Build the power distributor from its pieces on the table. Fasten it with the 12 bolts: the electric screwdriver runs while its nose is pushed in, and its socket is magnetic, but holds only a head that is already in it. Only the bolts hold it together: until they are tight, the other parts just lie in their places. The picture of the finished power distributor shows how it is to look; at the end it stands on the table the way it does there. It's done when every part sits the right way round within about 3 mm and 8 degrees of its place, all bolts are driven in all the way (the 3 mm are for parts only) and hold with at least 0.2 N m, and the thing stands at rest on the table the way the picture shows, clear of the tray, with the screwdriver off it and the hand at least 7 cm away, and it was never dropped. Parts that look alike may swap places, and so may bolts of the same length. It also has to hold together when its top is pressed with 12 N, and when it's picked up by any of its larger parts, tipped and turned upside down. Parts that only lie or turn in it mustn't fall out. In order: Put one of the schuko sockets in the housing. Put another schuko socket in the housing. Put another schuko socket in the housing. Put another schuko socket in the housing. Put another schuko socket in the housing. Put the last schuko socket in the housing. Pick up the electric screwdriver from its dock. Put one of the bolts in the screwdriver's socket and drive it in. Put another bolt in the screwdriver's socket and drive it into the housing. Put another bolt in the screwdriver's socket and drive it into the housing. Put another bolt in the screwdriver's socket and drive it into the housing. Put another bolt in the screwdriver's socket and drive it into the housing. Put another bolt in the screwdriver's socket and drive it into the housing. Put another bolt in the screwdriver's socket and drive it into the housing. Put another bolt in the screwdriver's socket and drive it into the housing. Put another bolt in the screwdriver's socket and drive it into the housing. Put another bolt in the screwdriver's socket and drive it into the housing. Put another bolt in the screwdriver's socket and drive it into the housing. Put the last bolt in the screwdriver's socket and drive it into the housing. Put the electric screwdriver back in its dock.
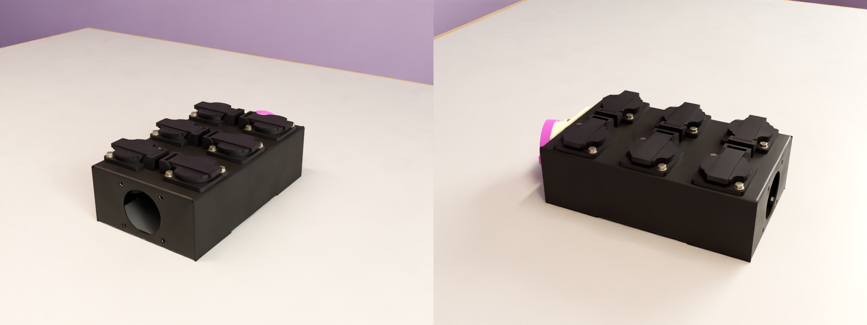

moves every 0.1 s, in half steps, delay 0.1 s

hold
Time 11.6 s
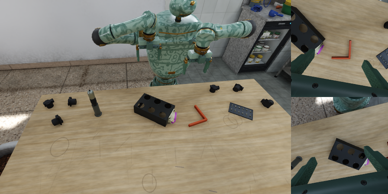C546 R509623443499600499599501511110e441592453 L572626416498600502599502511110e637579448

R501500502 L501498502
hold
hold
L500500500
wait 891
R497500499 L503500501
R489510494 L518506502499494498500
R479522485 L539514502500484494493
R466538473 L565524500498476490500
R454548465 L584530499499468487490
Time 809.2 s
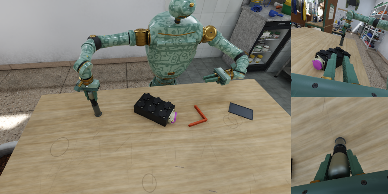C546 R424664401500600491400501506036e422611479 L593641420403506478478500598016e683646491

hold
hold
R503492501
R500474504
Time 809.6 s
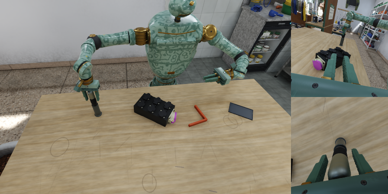C546 R424664401501600492400501506056e422611479 L592641420402506479478500598016e683647492

R500456504
R500442506
R503432507
R502426506
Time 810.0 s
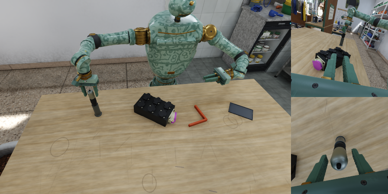C546 R424653402501600491400501506056e422610480 L592641420402506479478500598016e683647492

R500426506
R500428506
R500434506
R500448506
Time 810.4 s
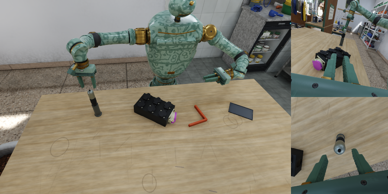C546 R424636403501600491400502506056e423606478 L592641420402506479478500598016e683647492

R500468504
R499486503
hold
hold
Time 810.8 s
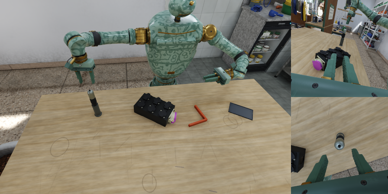C546 R424633404501600491400501506056e423605477 L592641420402506479478500598016e683647492

hold
hold
hold
hold
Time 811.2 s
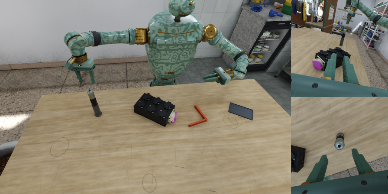C546 R424633404501600491400501506056e423605477 L592641420402506479478500598016e683647492

hold
hold
hold
hold
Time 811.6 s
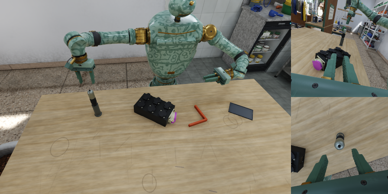C546 R424633404501600491400501506056e423605477 L592641420402506479478500598016e683647492

done
